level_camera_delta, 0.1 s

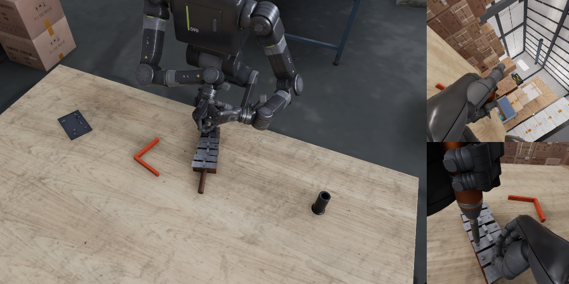R -7 1029 901, 30 87 -40, -79 0 -61, 0, tips 18 41 106, 19 51 107, 7 45 64, -10 42 57, -21 41 52. L -20 848 903, -77 -21 61, 60 10 79, 0, tips 67 -95 79, 22 -32 70, 5 -30 61, -11 -29 58, -29 -50 72. Base. Camera 1083, 1 77 64, 100 -1 0

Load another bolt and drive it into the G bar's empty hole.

R469490503503503502501t500499498i500501499m500500501r500500502l500499500 L500500500500500500500t497499501i501497494m500497497r500498497l500500500 B500500500
